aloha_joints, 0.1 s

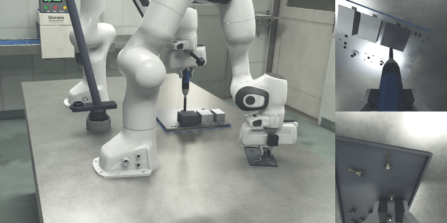R joints -1 26 -8 142 16 13 82, 510 -452 20, 0 0 -100, 97 -25 0, 10. L joints 56 1 -5 138 4 39 -28, 370 -35 217, 0 -7 -100, -97 -24 2, 30. Camera -304 -1487 591, 36 88 -32, 93 -37 3
[0.976, 0.009, -0.080, 2.401, 0.072, 0.678, -0.480, 0.38, -0.010, 0.447, -0.139, 2.482, 0.272, 0.223, 1.425, 0.12]

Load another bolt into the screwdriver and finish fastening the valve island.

[0.975, 0.009, -0.080, 2.402, 0.072, 0.677, -0.480, 0.00, -0.014, 0.456, -0.134, 2.479, 0.275, 0.217, 1.422, 0.12]
